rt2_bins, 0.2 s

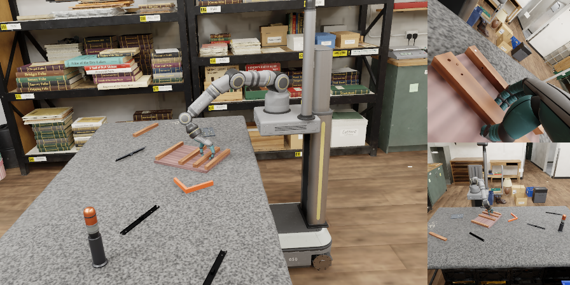R 451 229 23, 2 0 -100, -88 47 -2, 35, tips 13 16 105, 18 63 105, 3 63 105. Base. Camera 402 1899 743, 1 -93 -36, -100 2 -6

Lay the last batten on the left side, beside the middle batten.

0 128 128 129 128 128 128 134 128 128 128 128 128 128 128 128 128 128 128 128
